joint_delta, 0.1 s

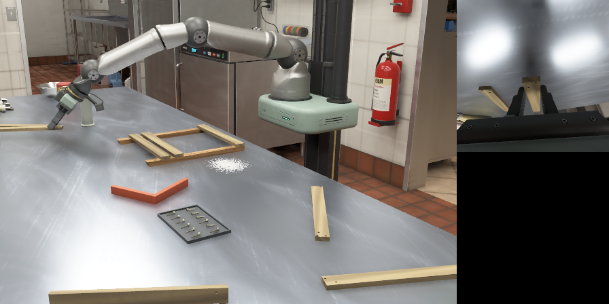R joints 4 71 -16 45 5 26 17, 869 -187 41, 58 -27 -77, 42 91 1, 26. Torso joints 451. Base. Camera 1177 1520 455, -47 -83 -30, -87 50 0

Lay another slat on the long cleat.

R454521413476501544630474 B500500500
